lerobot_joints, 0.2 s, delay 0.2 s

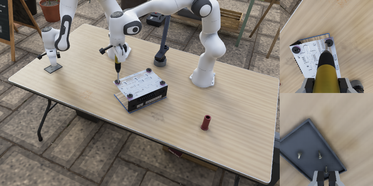R joints -35 26 -7 136 10 18 -3, 421 -702 34, 0 0 -100, -74 -67 0, 7. L joints 53 16 -5 99 2 64 2, 483 -117 313, -1 0 -100, -71 -71 0, 37. Camera 1611 505 1215, -68 -28 -68, -42 91 5
{"right_j1.pos": -35.3, "right_j2.pos": 26.4, "right_j3.pos": -6.7, "right_j4.pos": 135.7, "right_j5.pos": 10.0, "right_j6.pos": 18.2, "right_j7.pos": -2.9, "right_grip.pos": 9, "left_j1.pos": 53.2, "left_j2.pos": 16.4, "left_j3.pos": -5.3, "left_j4.pos": 99.4, "left_j5.pos": 1.8, "left_j6.pos": 64.3, "left_j7.pos": 2.3, "left_grip.pos": 46}

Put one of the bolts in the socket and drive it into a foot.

{"right_j1.pos": -35.3, "right_j2.pos": 26.4, "right_j3.pos": -6.7, "right_j4.pos": 135.7, "right_j5.pos": 10.0, "right_j6.pos": 18.2, "right_j7.pos": -2.9, "right_grip.pos": 11, "left_j1.pos": 53.1, "left_j2.pos": 16.6, "left_j3.pos": -5.3, "left_j4.pos": 99.8, "left_j5.pos": 1.8, "left_j6.pos": 63.7, "left_j7.pos": 2.3, "left_grip.pos": 0}
